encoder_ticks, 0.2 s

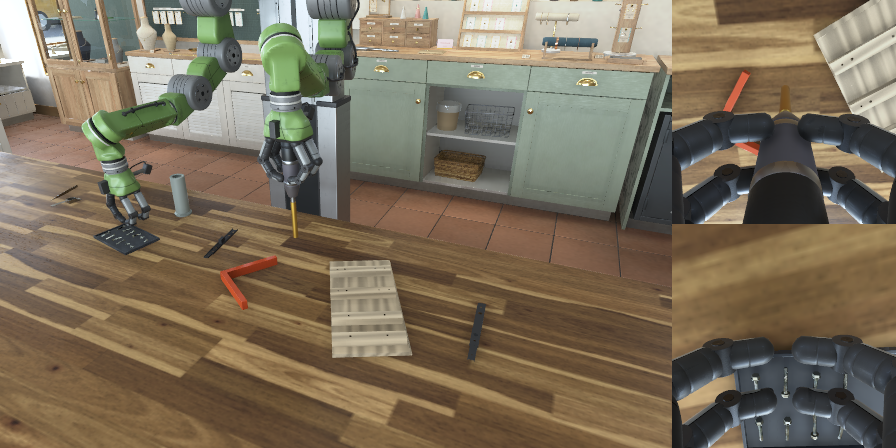R joints 1 -11 60 42 40 -117 -39, 487 -201 22, -7 1 -100, 22 98 0, 10, tips 18 -13 131, 18 13 131, -18 13 131, -18 -13 131. L joints 14 -14 89 39 64 -153 -45, 494 299 220, -1 0 -100, 9 100 0, 13, tips 19 15 129, 18 -14 129, -18 -13 130, -18 14 130. Torso joints 726. Base. Camera 1277 779 589, -80 -39 -46, -43 90 -1
2058,1920,2732,2529,2503,717,1605,10,18,-13,131,18,13,131,-18,13,131,-18,-13,131,2203,1893,3056,2496,2772,311,1540,13,19,15,129,18,-14,129,-18,-13,130,-18,14,130,726,0,0,2048

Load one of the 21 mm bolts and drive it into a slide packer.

2054,1918,2709,2543,2472,767,1599,10,18,-13,131,18,13,131,-18,13,131,-18,-13,131,2203,1894,3059,2493,2774,309,1542,0,18,11,127,19,-5,124,-17,-4,124,-17,3,124,726,0,0,2048
